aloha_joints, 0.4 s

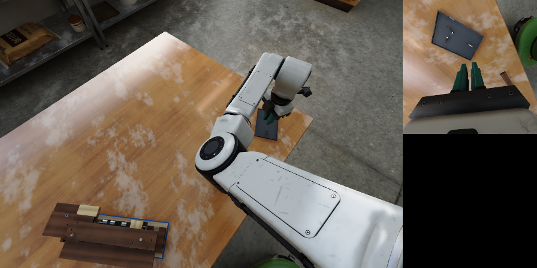R joints -24 47 82 83 -47 -91 -145, 747 -218 120, -1 0 -100, -100 2 1, 12. Torso joints 575. Base. Head -24 62. Camera 501 169 717, 43 -19 -88, -41 -91 0
[-0.412, 0.816, 1.434, 1.447, -0.814, -1.593, -2.526, 0.13, 0.575, 0.000, 0.000, 0.000, -0.419, 1.081]

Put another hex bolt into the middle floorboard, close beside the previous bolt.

[-0.188, 0.762, 1.271, 1.181, -0.725, -1.483, -2.795, 0.13, 0.575, 0.000, 0.000, 0.000, -0.418, 1.081]
